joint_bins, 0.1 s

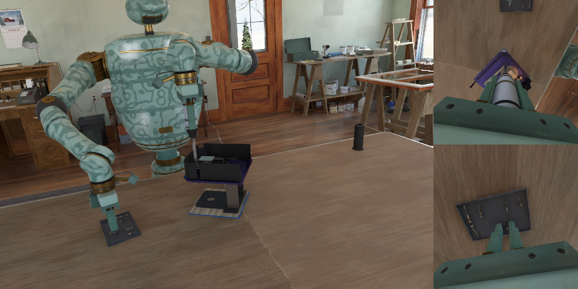R joints 76 28 -96 62 103 -80 -44, 562 -227 32, 0 0 -100, 97 25 0, 15. L joints 91 14 -74 79 128 -130 21, 524 50 292, 0 0 -100, -100 -1 0, 36. Torso joints 338. Base. Camera 1404 -89 537, -91 22 -34, 27 96 -9

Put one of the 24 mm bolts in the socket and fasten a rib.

128 128 128 128 128 128 128 34 128 128 128 128 128 128 128 61 128 128 128 128
